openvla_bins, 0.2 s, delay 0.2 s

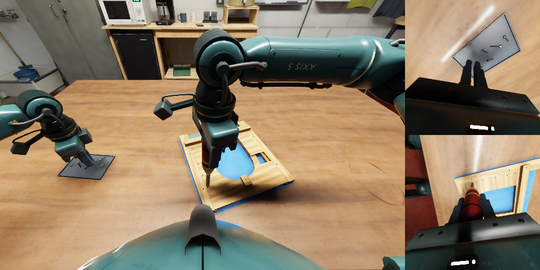R 17 49 346, -1 73 68, -34 -65 68, 34. L -366 84 484, 0 72 70, -55 -58 60, 7. Base. Head 0 44. Camera 443, 0 -72 -69

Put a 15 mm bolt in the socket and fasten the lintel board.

128 130 129 128 128 128 1 128 128 128 128 128 128 20 128 128 128 128 128
